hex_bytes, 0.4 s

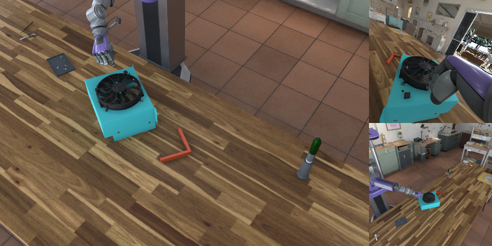R -305 1147 1265, 34 89 -29, -8 -28 -96, 0, tips 21 44 80, 18 50 119, 6 36 86, -9 31 78, -20 32 71. Base. Camera 1344, 0 77 63, 100 0 0

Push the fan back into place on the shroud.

8148088068147F8BBAFFF800800800800800800800800800800800800800800800800800800
